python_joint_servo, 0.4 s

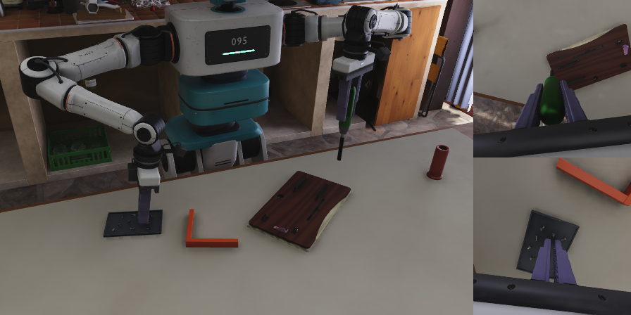R joints 82 74 -103 123 -108 81 -31, 341 -360 30, -2 -15 -99, 99 -13 0, 7. L joints 103 52 -83 115 -76 102 85, 394 215 249, 1 0 -100, 34 -94 0, 32. Torso joints 328. Base. Camera 1269 -531 774, -77 37 -52, 42 91 2
right.servo_j([1.432, 1.294, -1.802, 2.149, -1.883, 1.414, -0.532])
right.gripper.move(0.007)
left.servo_j([1.790, 0.905, -1.447, 2.006, -1.324, 1.777, 1.485])
left.gripper.move(0.032)
torso.move(0.328)
base.move(0.000, 0.000, 0.000)

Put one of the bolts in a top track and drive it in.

right.servo_j([1.431, 1.297, -1.802, 2.150, -1.885, 1.410, -0.532])
right.gripper.move(0.009)
left.servo_j([1.800, 0.810, -1.464, 2.173, -1.284, 1.701, 1.740])
left.gripper.move(0.000)
torso.move(0.329)
base.move(0.000, 0.000, 0.001)
